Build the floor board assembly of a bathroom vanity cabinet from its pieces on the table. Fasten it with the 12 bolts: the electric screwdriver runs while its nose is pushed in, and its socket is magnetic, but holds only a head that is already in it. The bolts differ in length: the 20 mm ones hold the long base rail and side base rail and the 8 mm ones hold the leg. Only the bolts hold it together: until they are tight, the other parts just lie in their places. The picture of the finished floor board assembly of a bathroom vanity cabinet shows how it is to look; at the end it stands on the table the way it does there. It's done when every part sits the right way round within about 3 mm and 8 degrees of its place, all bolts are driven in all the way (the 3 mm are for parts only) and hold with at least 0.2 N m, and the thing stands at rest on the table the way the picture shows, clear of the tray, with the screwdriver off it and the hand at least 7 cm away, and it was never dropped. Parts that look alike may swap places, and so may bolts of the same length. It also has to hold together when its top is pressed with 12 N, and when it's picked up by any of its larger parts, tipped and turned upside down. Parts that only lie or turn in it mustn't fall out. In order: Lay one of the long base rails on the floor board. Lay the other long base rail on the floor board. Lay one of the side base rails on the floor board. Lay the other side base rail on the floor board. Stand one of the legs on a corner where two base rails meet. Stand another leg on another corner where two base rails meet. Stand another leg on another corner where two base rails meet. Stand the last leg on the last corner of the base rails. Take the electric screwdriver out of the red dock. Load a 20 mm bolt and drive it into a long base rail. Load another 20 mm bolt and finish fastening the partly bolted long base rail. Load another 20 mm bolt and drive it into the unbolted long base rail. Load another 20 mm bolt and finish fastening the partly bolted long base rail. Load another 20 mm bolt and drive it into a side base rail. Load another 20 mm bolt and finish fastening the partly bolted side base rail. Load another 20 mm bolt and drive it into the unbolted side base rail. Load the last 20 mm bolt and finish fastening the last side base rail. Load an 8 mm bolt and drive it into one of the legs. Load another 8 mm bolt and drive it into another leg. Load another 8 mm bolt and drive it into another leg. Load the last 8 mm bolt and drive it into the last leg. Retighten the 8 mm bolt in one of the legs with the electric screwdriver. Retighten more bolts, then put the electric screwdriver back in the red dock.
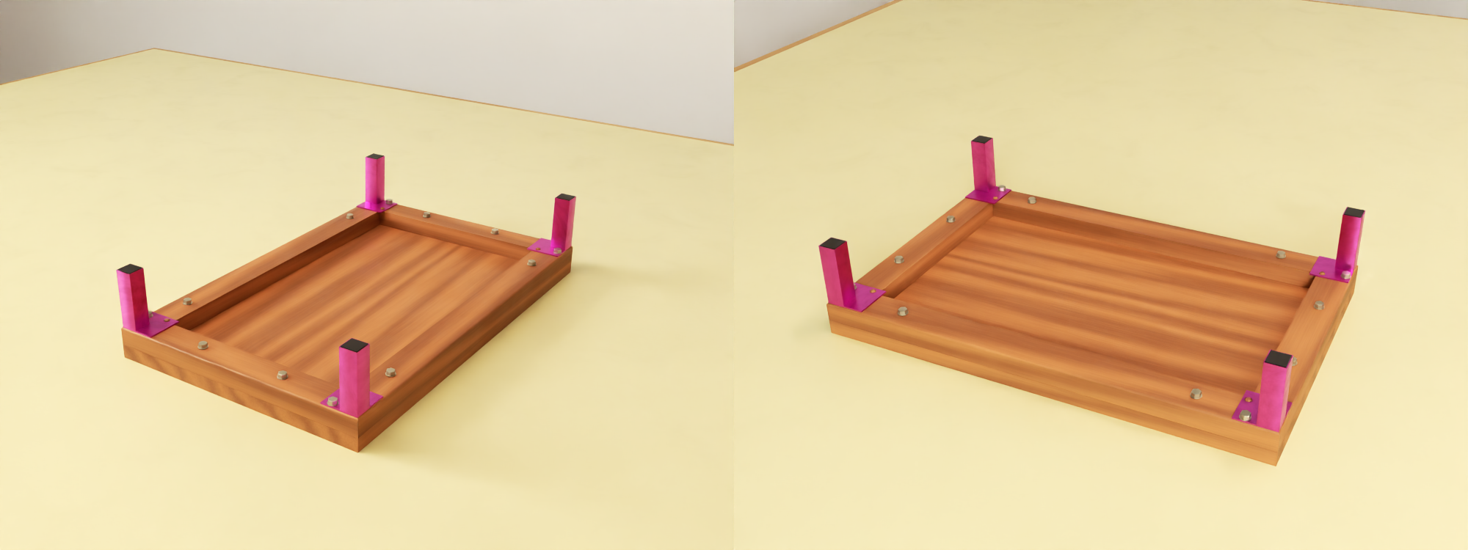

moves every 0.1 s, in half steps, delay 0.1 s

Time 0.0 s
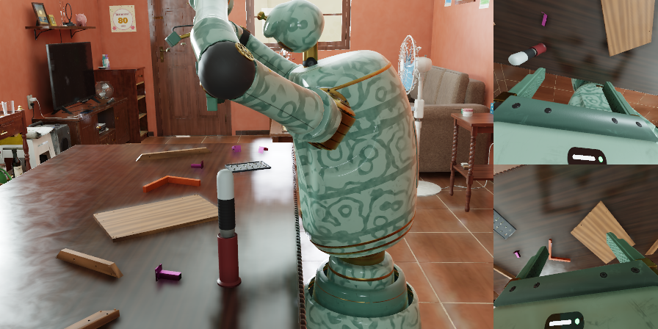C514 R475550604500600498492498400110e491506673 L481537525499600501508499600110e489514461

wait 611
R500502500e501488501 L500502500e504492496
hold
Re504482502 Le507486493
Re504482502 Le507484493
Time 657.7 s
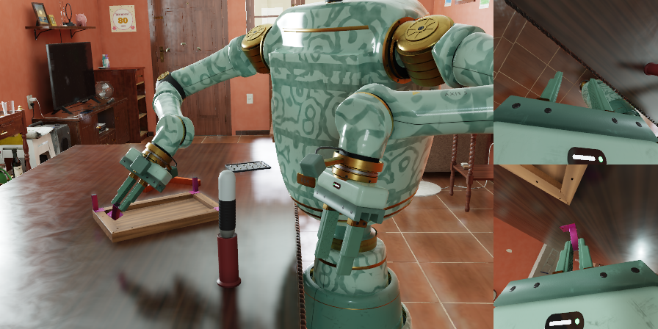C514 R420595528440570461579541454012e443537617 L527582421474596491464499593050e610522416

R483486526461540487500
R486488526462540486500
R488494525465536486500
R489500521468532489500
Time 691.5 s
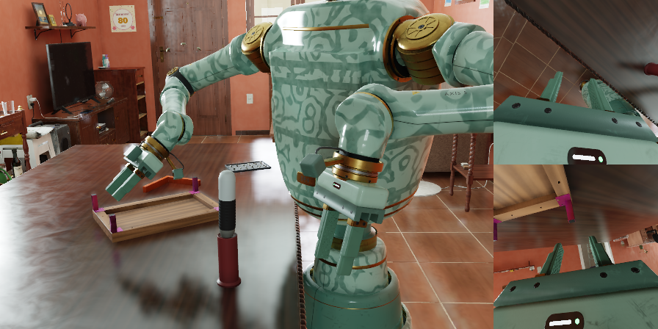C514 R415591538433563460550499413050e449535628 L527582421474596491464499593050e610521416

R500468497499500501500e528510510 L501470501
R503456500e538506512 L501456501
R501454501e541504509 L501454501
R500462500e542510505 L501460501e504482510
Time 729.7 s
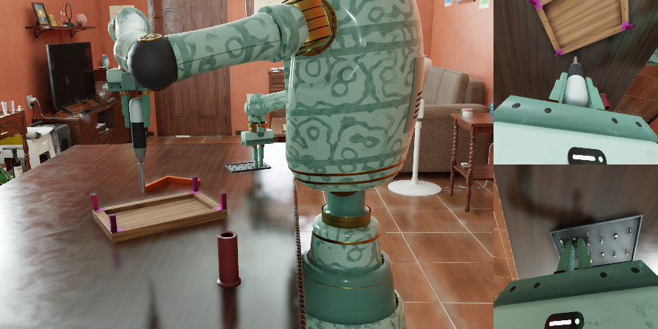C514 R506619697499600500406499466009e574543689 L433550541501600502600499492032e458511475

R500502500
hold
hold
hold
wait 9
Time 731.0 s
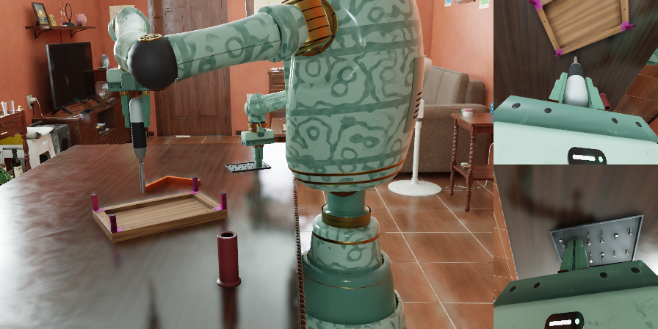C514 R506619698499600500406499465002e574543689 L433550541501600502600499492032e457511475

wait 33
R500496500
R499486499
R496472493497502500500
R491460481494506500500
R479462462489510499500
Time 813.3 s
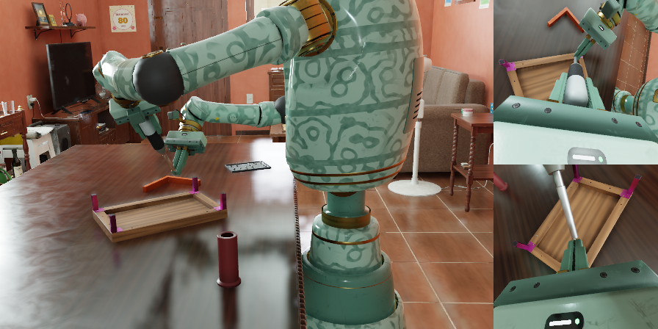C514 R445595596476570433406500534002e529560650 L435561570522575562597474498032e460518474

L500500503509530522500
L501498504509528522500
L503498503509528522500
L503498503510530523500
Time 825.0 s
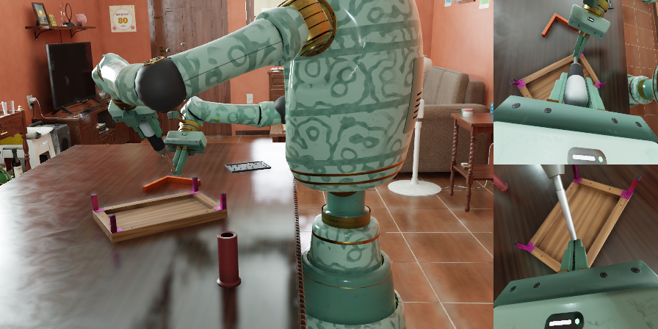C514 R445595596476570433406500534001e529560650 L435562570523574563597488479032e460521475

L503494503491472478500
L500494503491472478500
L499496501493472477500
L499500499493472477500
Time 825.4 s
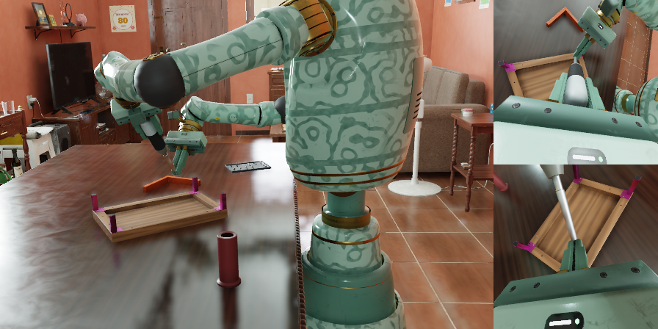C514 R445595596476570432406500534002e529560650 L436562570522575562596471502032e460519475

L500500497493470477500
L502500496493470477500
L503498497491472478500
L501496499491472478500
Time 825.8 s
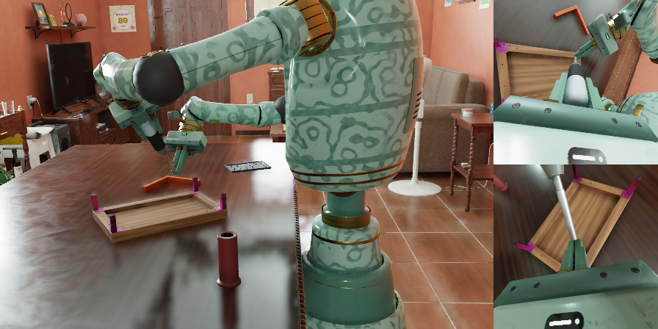C514 R445595596476570433406500534001e529560650 L436562570521575563586455524032e460518474

L501496501491472478500
L501498501491472478500
L503498500491472478500
L501498499491472478500
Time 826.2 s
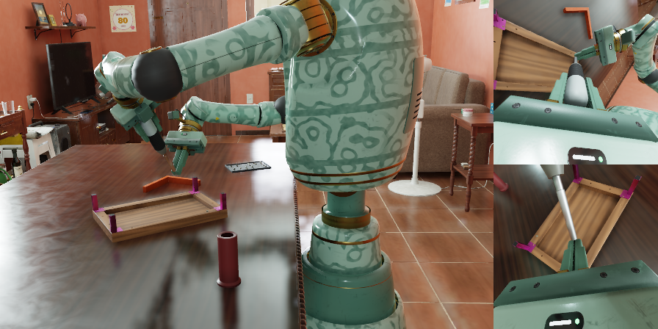C514 R445595596476570433406500534001e529560650 L436562570520576562570445545032e459516474

L500498500491472478500e496486501
L500498500492476483500
L501498499498488491500
L501498499
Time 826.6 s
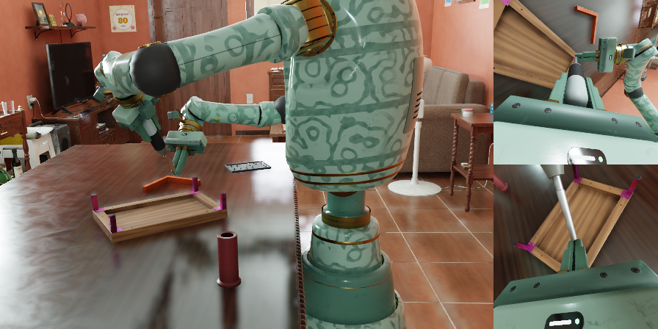C514 R445595596476570433406500534001e529560650 L436561570520576562550438560032e458514475

hold
L501498501499500501500
hold
hold
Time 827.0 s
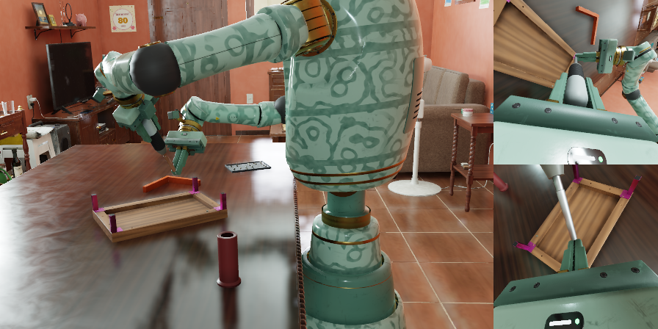C514 R445595596476570433406500534001e529560650 L437561570519576562549438561032e459514474

hold
hold
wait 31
R500500500500500500514
R500500500500500500513
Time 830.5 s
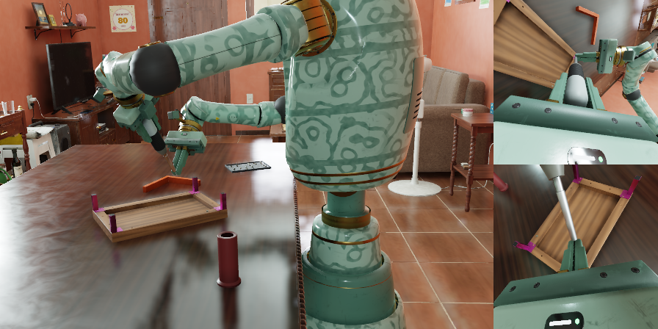C514 R445595596476570433406500534001e529560650 L437561571519576562549438561032e458514474

hold
L503496500501500499500
R503498500
R503494503
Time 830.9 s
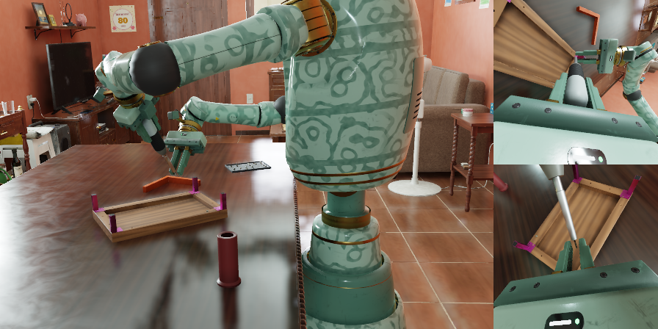C514 R445595596476570433406500534014e529560650 L437562570519576562549438562032e458514474

R504492507
R509488516
R516488529503498500500 L501496499
R522490545508492500500e514496528 L500496497500504503500
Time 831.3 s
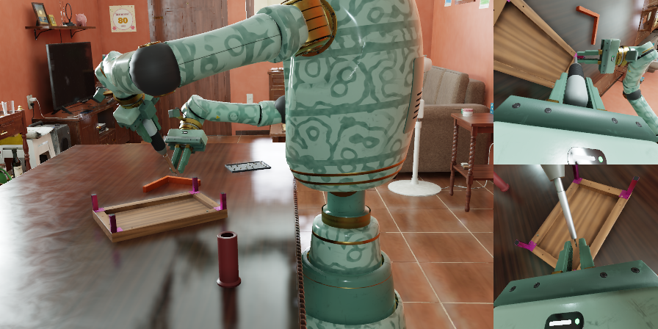C514 R446594598476570433406500534014e529560652 L437561570519576562549438561032e458514474

R531496561513488502503 L499496493497508506500
R542504573515484502500 L498496489495512507500
R549510583517480501496 L496496484492516510500
R549512586520478501500 L494496478490522512500
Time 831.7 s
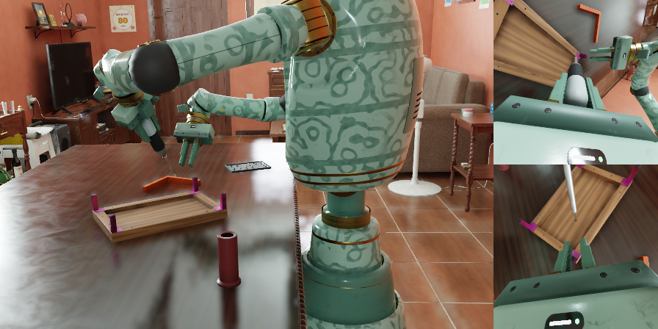C514 R453593611480575437404496527017e534559660 L436561569520578559554441560032e458513475

R548512589520478501500 L491496476488526514500
R550512587520478501500e532484541 L488496473488528514500
R550512587520478501500 L490496471488530516500
R547512587520478501500 L490496471486530518500
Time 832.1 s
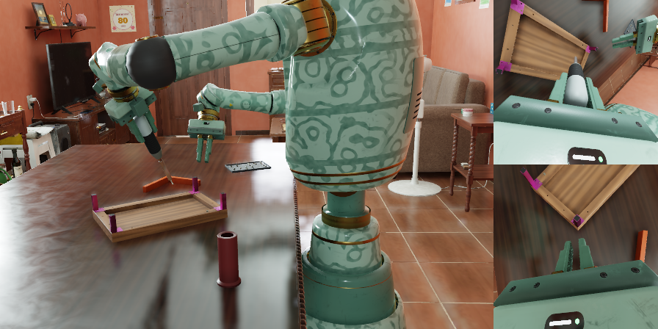C514 R463596630488583446401492510013e541555671 L434561564522585547570452553032e457511476

R547510590521480502503 L490494471485530516500
R548512589520480504500 L490494474487530515500
R550512590520478501496e535484530 L488494473488530516500
R547510590520478501500 L490494471488528516500
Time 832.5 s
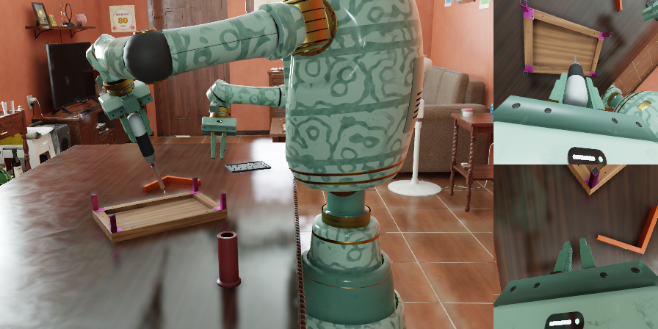C514 R474599649493590458401489494016e549550679 L431560557520592533586467539032e455508478

R545512591520480501500 L487494471488528516500
R545512591520480501500 L488494473485530516500
R544512590521480502500 L488494475485530516500
R544512590521480502500e536488516 L487494474488530516500
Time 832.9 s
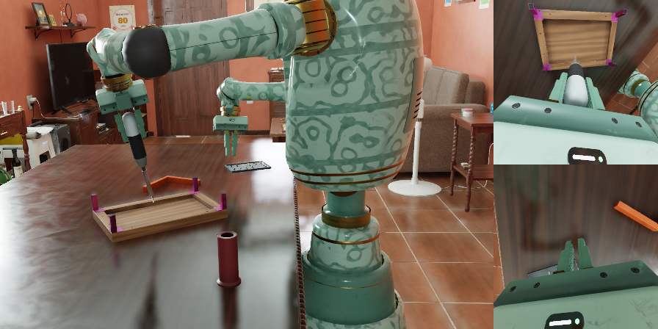C514 R483601669497596471403490477010e556546685 L428560551514597519596482521032e455507479

R545512591521478502500 L488498473487528515500
R544512590520478501500 L491502476488524514500
R543512588520480501500 L494506481491520511500
R543516585520482501500 L495512486494516508500
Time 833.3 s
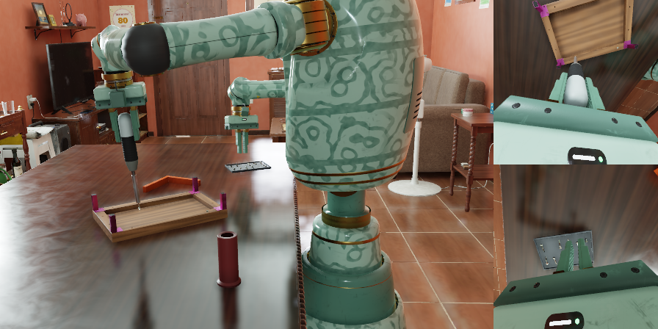C514 R493604689499599485409493460010e564543689 L425560546505600508600494502032e455506479

R538518574518484502503 L496518490494510505500
R529522555513488502500 L497520494497506503500
R520522536508492500496 L499516499
R511520517506496500500 L501512499
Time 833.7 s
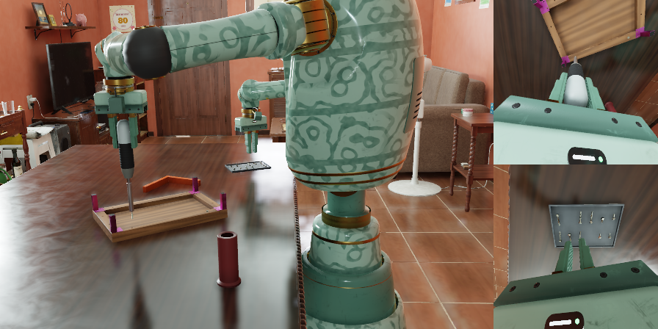C514 R501608705499600497414497449013e570541690 L424564544501600503600499493032e455507478

R506514503 L503506500
R503506500
hold
hold
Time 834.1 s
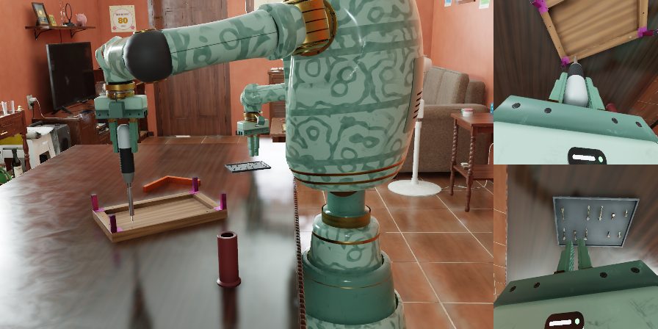C514 R502612708499600499415498447009e571542690 L424566543501600503600499493032e455509478

L500498500499500501500
hold
hold
hold
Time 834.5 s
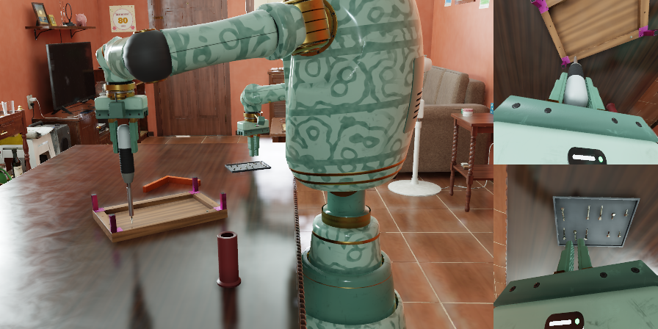C514 R502612708499600499415498447009e571542690 L424566544501600503600499493032e455509479

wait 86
L501498499
L503502494
L502506493
L499506493
L500506494
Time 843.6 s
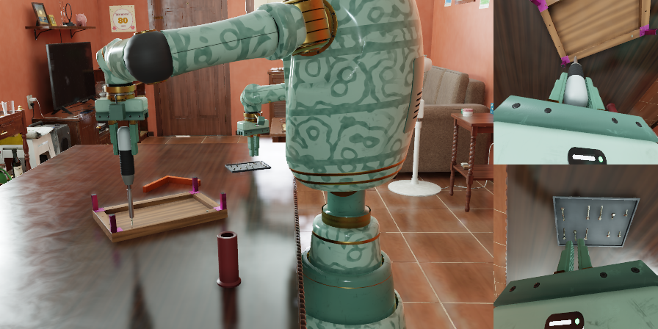C514 R502612708499600499415498447009e571542690 L424567543501600503600499493032e456509478

L500504497
L501502499
L503504500
L501504501
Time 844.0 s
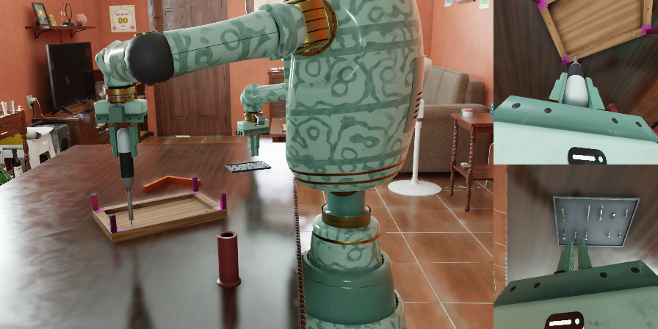C514 R502612708499600499415498447009e571542690 L424568542501600503600499493032e456510478

hold
hold
L501496499
hold
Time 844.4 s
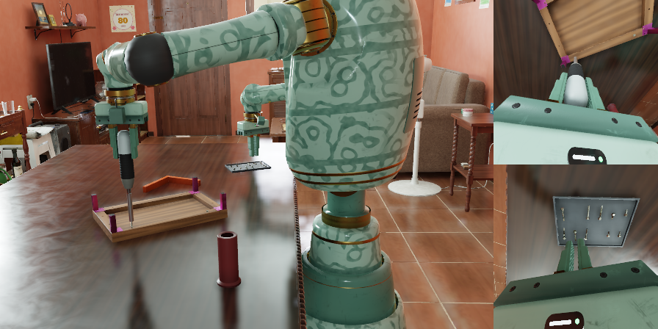C514 R502612708499600499415498447009e571542690 L424569542501600502600499493032e456510478

hold
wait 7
L501502501
L501508501
L500510500
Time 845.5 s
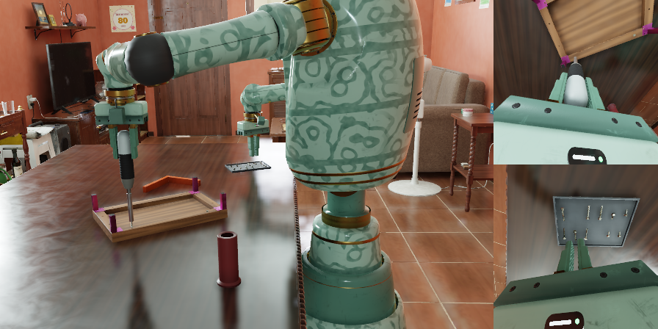C514 R502612708499600499415498447009e571542690 L424569542501600503600499493032e456510478

L501510499
L503508500
L503510500
hold
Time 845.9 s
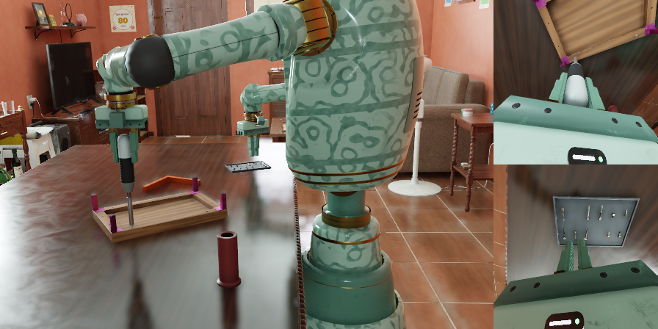C514 R502612708499600499415498447009e571542690 L424571542501600502600499493032e456511478

L500508500
hold
hold
hold
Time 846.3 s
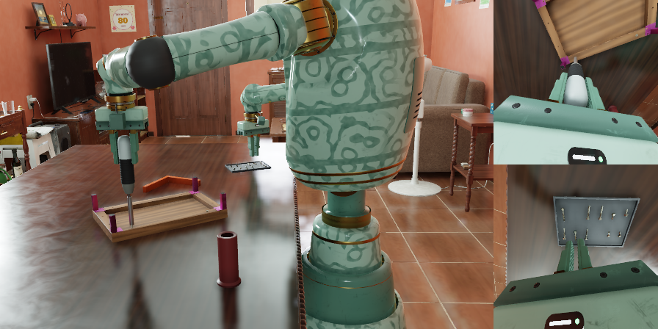C514 R502612708499600499415498447009e571542690 L424572542501600502600499493032e456512478

hold
hold
L501508499
hold
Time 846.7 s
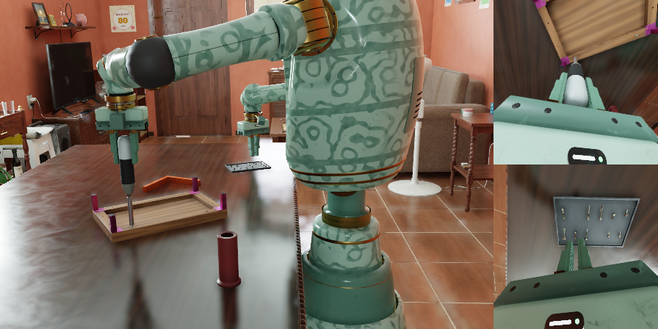C514 R502612708499600499415498447009e571542690 L424572542501600502600499493032e456512478

hold
L500508500
hold
hold
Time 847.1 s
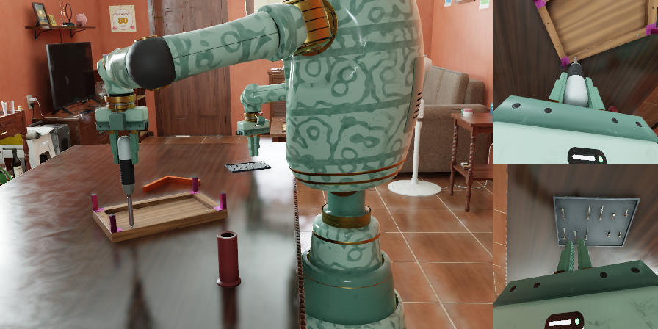C514 R502612708498600499415498447009e571542690 L424573542501600502600499493032e456512478

L501510499
hold
hold
hold
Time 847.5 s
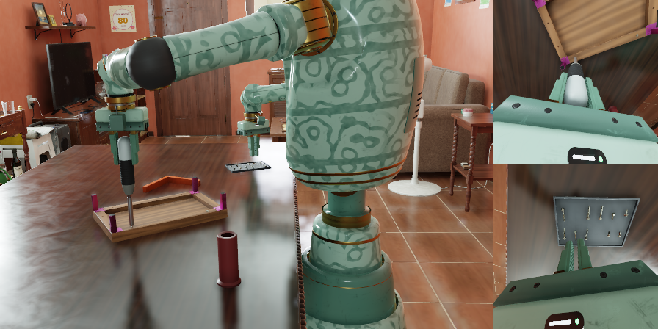C514 R502612708498600499415498447009e571542690 L424573542501600502600499493032e456512478

hold
hold
hold
hold
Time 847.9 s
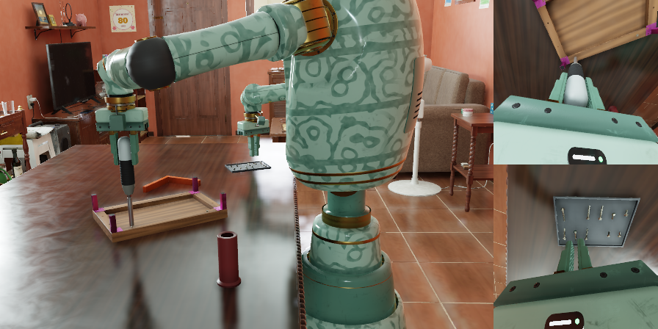C514 R502612708498600499415498447009e571542690 L424573542501600502600499493032e456512478

hold
hold
L501510501
hold
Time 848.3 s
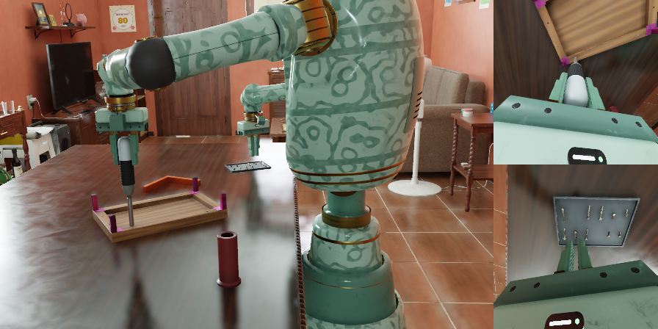C514 R502612708498600499415498447009e571542690 L424573542501600502600499493032e456512478

hold
L501508499
hold
L501510499
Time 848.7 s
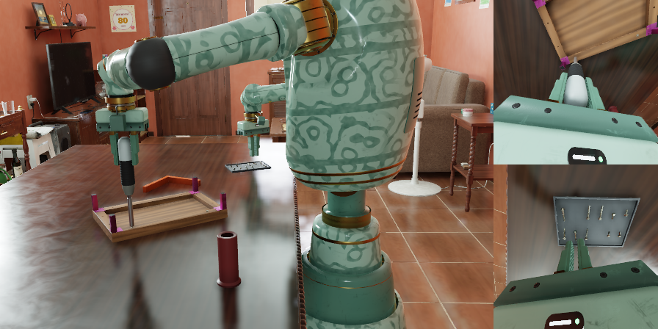C514 R502612708498600499415498447009e571542690 L424573542501600502600499493032e456512478

hold
hold
hold
hold
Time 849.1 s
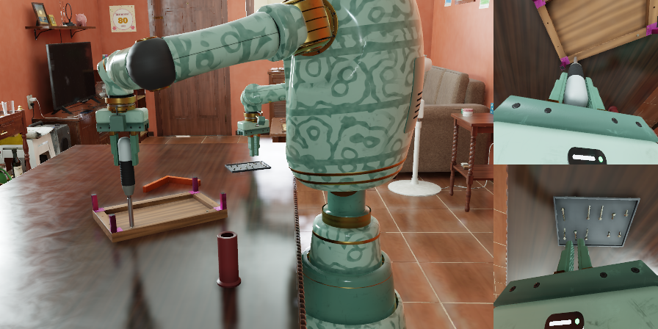C514 R502612708498600499415498447009e571542690 L424573542501600502600499493032e456512478

hold
hold
hold
L500510500
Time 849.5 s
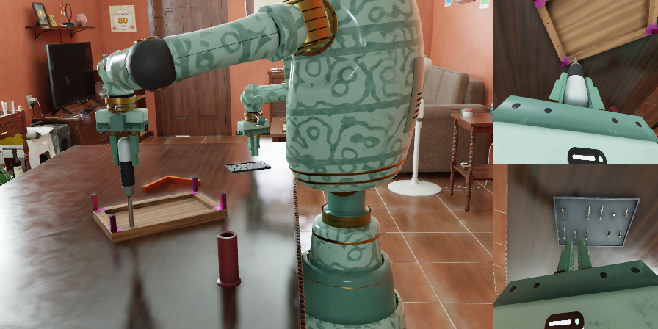C514 R502612708498600499415498447009e571542690 L424573542501600502600499493032e456512478

hold
hold
hold
hold
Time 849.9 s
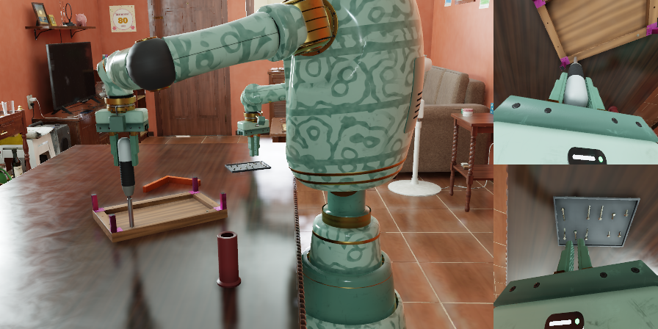C514 R502612708498600499415498447009e571542690 L424574542501600502600499493032e456512478

hold
hold
hold
L501510499
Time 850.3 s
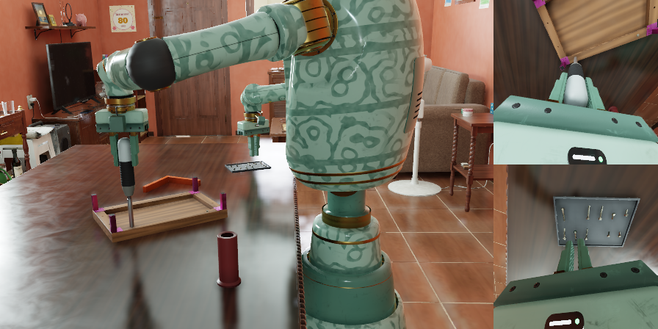C514 R502612708498600499415498447009e571542690 L424574542501600502600499493032e456512478

hold
hold
hold
hold
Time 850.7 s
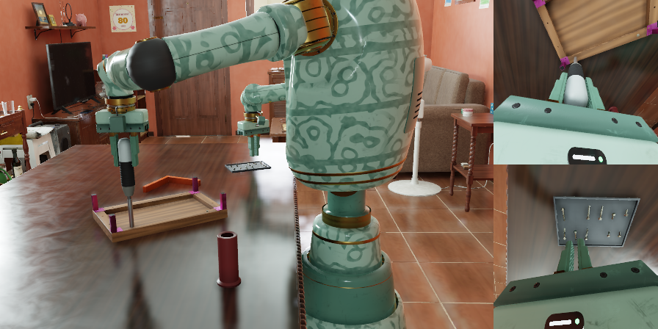C514 R502612708498600499415498447009e571542690 L424574542501600502600499493032e456512478

hold
L501510501
hold
hold
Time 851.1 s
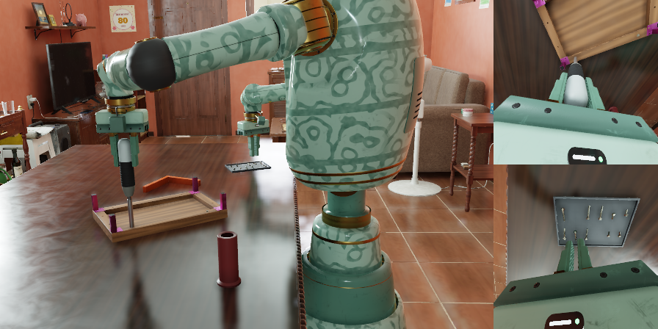C514 R502612708498600499415498447009e571542690 L424574542501600502600499493032e456512478

L501510499
hold
hold
hold
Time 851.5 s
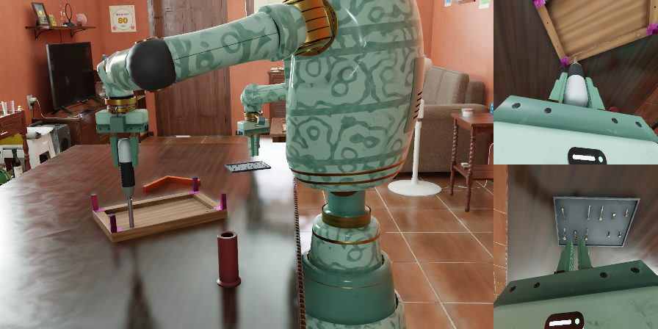C514 R502612708498600499415498447009e571542690 L424574542501600502600499493032e456512478

hold
hold
hold
hold
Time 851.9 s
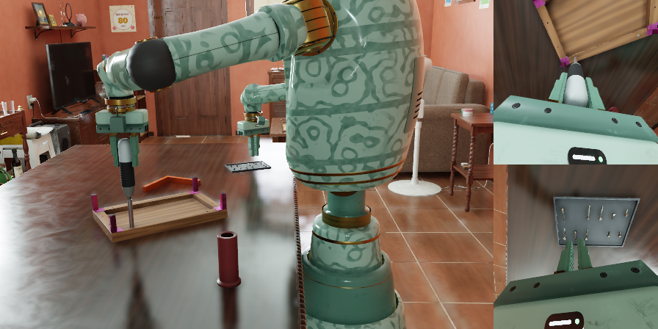C514 R502612708498600499415498447009e571542690 L424574542501600502600499493032e456512478

hold
hold
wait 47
R499506499500506500500
R499512499500512500500
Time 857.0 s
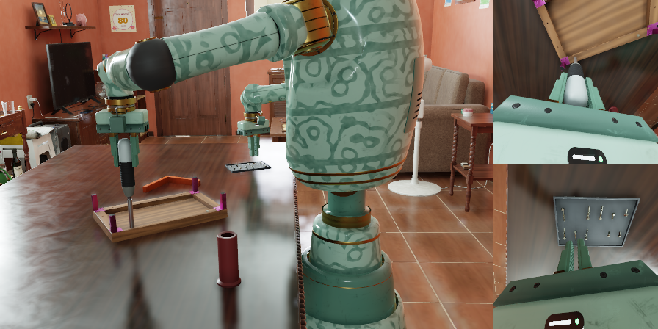C514 R502612708498600499415498447009e571542690 L424574542501600502600499493032e456512478

R500520500500516500500
R500526500500518500500
R501526499500514500500
R500520500500508500500
